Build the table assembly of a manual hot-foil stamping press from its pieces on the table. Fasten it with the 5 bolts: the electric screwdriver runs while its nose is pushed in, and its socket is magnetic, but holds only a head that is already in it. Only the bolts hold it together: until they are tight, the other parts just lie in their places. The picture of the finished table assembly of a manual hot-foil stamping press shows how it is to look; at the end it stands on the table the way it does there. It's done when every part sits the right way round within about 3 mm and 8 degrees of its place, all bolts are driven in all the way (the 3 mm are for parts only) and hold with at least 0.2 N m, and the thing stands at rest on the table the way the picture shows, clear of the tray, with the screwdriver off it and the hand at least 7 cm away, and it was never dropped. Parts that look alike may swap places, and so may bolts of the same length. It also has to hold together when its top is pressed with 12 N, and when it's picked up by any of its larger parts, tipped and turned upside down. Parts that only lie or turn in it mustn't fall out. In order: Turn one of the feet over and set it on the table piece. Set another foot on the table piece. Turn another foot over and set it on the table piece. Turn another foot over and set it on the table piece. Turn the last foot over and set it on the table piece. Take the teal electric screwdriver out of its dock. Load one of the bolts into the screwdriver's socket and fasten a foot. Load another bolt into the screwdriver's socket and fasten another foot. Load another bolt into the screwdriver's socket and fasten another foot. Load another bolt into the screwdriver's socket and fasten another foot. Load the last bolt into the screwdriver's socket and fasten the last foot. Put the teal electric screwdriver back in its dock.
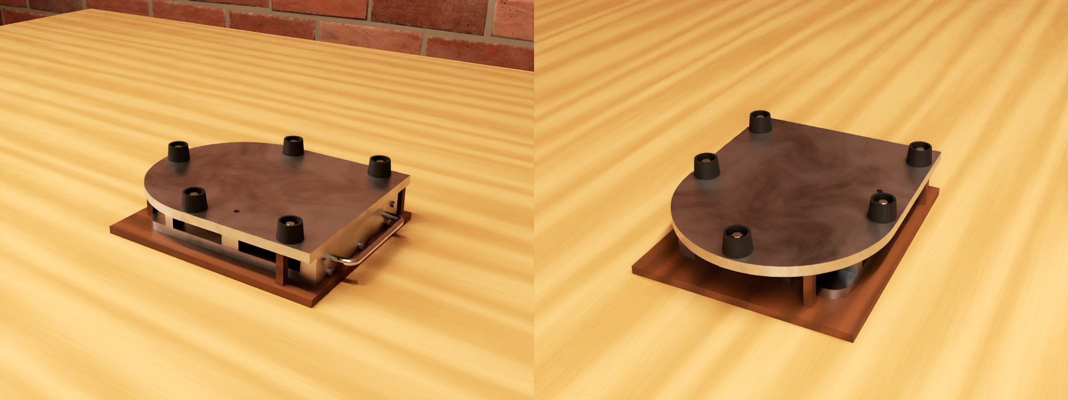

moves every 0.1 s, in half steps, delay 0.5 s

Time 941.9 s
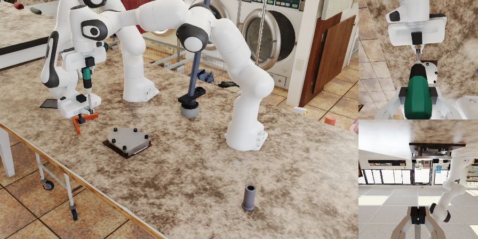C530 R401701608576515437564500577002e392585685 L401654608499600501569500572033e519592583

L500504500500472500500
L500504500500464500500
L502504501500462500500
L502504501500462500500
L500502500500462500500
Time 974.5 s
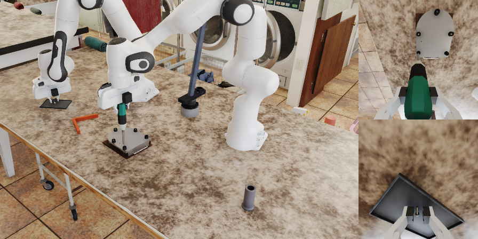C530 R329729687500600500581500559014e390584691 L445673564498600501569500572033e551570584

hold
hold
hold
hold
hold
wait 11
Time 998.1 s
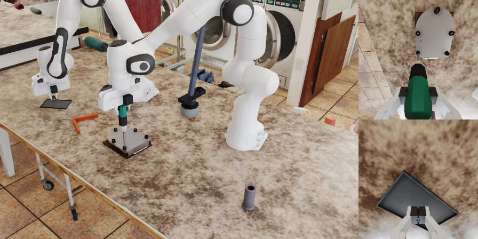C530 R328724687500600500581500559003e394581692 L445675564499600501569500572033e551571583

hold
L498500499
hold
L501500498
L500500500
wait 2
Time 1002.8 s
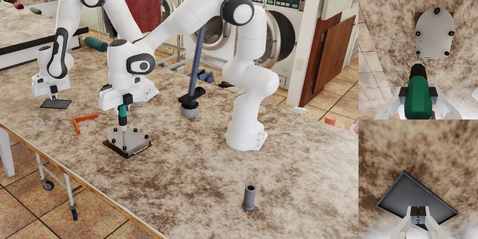C530 R328724687500600500581500559003e394581692 L445674565498600501569500572033e551570584

hold
L500498500
hold
hold
hold
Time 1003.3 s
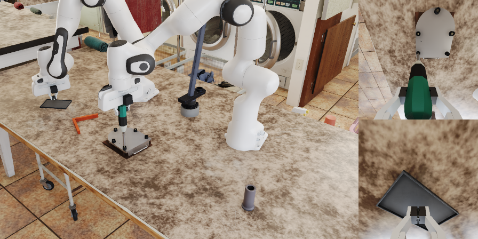C530 R328724687500600500581500559003e394581692 L445675564498600501569500572033e551571583

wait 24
L500500500
L499502502
L499502502
L499502502
L500502500
L501502498
L501502498
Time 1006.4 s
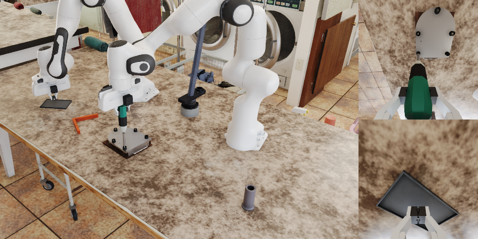C530 R328724687500600500581500559003e394581692 L445676564498600501569500572033e551571583

hold
L503500499
hold
hold
L497498501
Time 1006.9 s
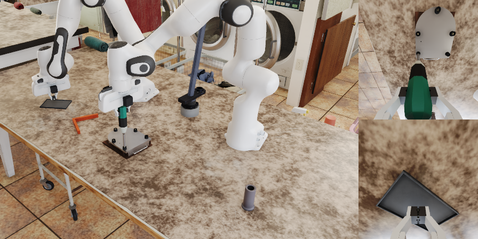C530 R328724687500600500581500559003e394581692 L445677564498600501569500572033e550571583

hold
hold
hold
hold
hold
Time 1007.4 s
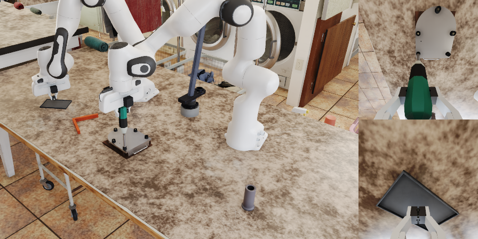C530 R328724687500600500581500559003e394581692 L445677564498600501569500572033e550571582

hold
hold
hold
hold
hold
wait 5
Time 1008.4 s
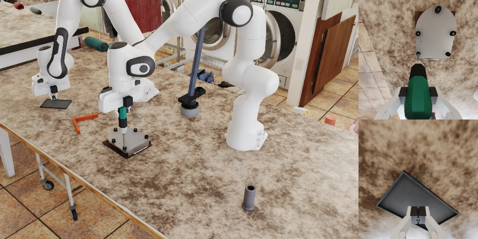C530 R328724687500600500581500559003e394581692 L445677564499600501569500572033e550571582

hold
hold
hold
hold
hold
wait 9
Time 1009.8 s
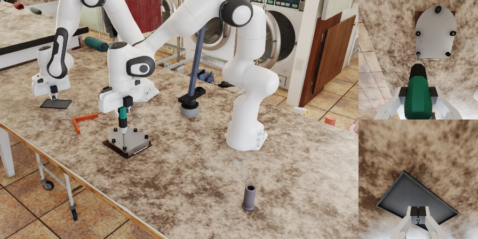C530 R328724687500600500581500559003e394581692 L445677564499600501569500572033e550571582

hold
L500504500
L500508500
L500512500
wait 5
L502508501
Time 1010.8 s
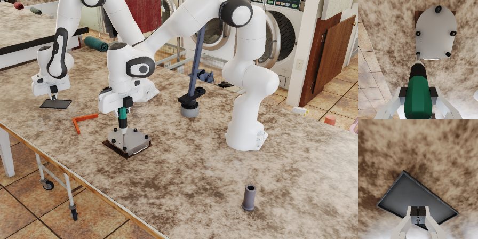C530 R328724687500600500581500559003e394581692 L445678564499600501569500572033e549571582

hold
hold
L500508500
hold
hold
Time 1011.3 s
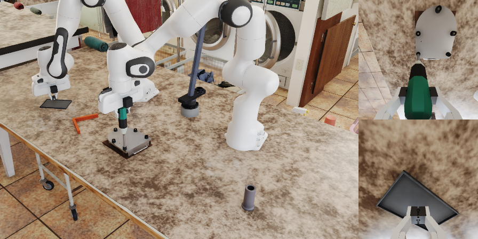C530 R328724687500600500581500559003e394581692 L445678564499600501569500572033e549571582

L502508501
hold
hold
hold
hold
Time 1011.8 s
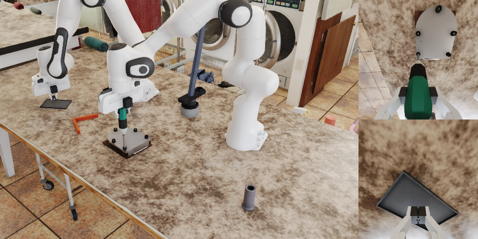C530 R328724687500600500581500559003e394581692 L445678564499600501569500572033e549571582

L502508501
hold
hold
L500508500
hold
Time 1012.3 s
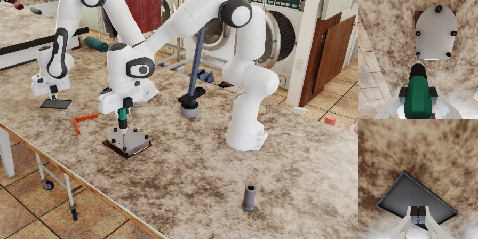C530 R328724687500600500581500559003e394581692 L445678564499600501569500572033e549571582

hold
L502508501
hold
hold
hold
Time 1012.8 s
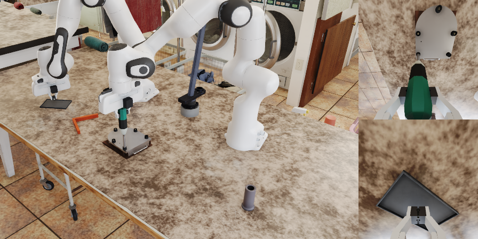C530 R328724687500600500581500559003e394581692 L445679564499600501569500572033e549572581

L502508501
hold
hold
L500508500
hold
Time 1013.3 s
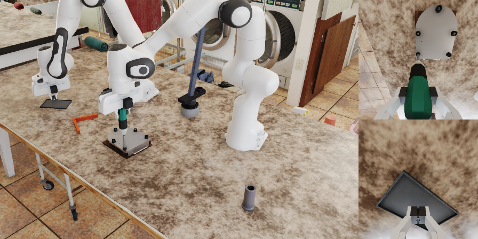C530 R328724687500600500581500559003e394581692 L445679564499600501569500572033e549572581

hold
L502508501
hold
hold
hold
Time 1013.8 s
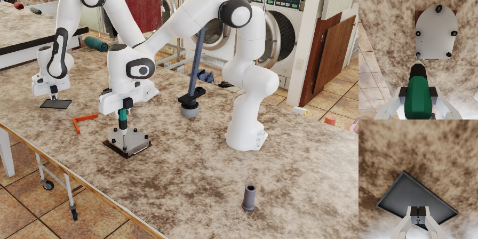C530 R328724687500600500581500559003e394581692 L445679564499600501569500572033e549572581

L502508501
hold
hold
L500508500
hold
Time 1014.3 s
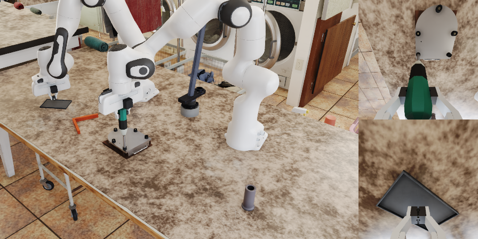C530 R328724687500600500581500559003e394581692 L445679564499600501569500572033e549572581

hold
L502508501
Le496500509
hold
hold
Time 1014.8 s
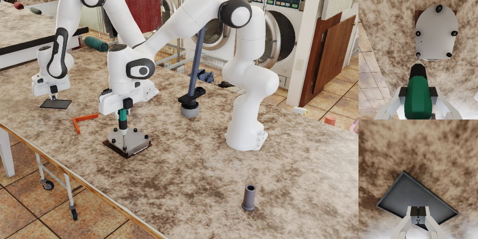C530 R328724687500600500581500559003e394581692 L445679564499600501569500572033e549572581

hold
hold
hold
hold
hold
